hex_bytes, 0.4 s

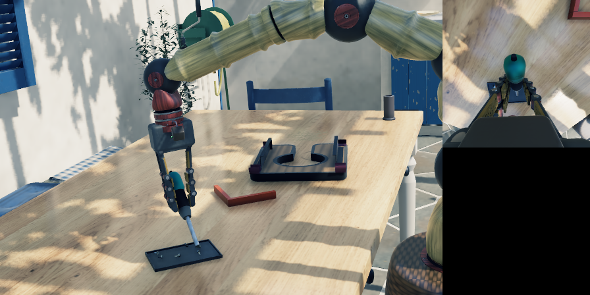R -127 492 1391, 6 100 -5, 94 -4 32, 30. Base. Camera 591, -2 26 96, 100 8 0

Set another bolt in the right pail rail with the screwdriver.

84D82884187071380BFFF800800800
